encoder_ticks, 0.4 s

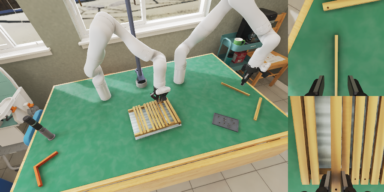R joints 39 41 -29 95 -159 -51 -72, 303 77 96, -5 0 -100, 7 -100 0, 15. L joints -46 35 14 99 -11 47 35, 326 715 105, 0 0 -100, 50 -87 0, 39. Camera 908 -96 795, -69 8 -72, 21 97 -10
2495,2518,1715,3133,243,1471,1225,15,1520,2449,2202,3174,1926,2585,2447,39

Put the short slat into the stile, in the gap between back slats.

2496,2520,1716,3134,245,1474,1224,0,1515,2451,2200,3191,1924,2566,2454,33
